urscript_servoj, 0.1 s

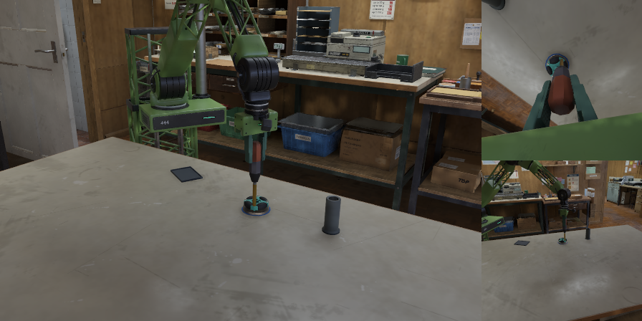R joints 1 46 85 -1 50 -8, 960 -26 165, -1 0 -100, 12 -99 0, 31. Torso joints 607. Base. Camera 1985 -552 599, -85 40 -35, 42 91 0
servoj([0.0248, 0.8000, 1.4905, -0.0150, 0.8684, -0.1393])
rq_move(178)
set_torso([0.607])
set_base([0.000, 0.000, 0.0000])

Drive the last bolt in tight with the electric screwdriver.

servoj([0.0165, 0.8019, 1.4956, -0.0410, 0.8592, -0.1137])
rq_move(255)
